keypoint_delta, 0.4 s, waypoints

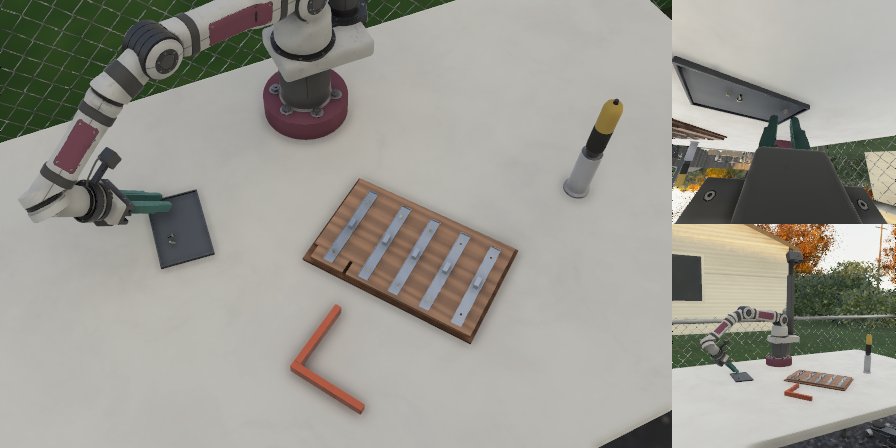R -319 1042 753, 51 70 50, -70 0 71, 17. Camera 1071, 0 83 56, 100 0 0

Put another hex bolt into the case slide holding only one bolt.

R500503499499500501499500501
